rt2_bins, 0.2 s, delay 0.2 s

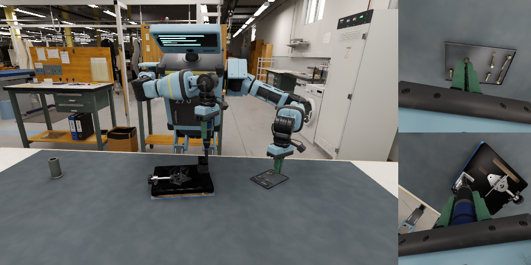R 505 100 970, 0 0 -100, 86 -50 0, 31. L 474 413 801, 1 0 -100, 54 -84 0, 4. Base. Camera 1337 122 1271, -94 -6 -33, -7 100 1

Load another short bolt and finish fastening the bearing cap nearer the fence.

0 128 128 134 128 128 128 255 127 122 137 117 125 113 255 128 128 128
